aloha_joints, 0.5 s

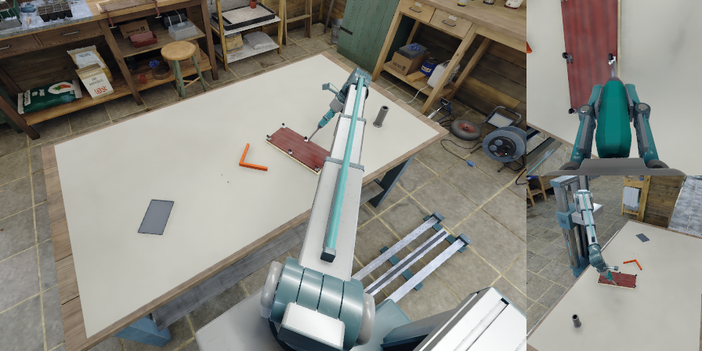R joints 52 86 187 187 23 -92 -67, 620 -581 139, 24 33 -92, 29 -92 -25, 28. Torso joints 680. Base. Camera 18 130 902, 51 -33 -79, -54 -84 0
[0.905, 1.497, 0.187, 0.187, 0.402, -1.602, -1.175, 0.29, 0.680, 0.000, 0.000, 0.000]

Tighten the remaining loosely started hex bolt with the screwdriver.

[0.908, 1.501, 0.187, 0.187, 0.405, -1.608, -1.175, 0.00, 0.680, 0.000, 0.000, 0.000]
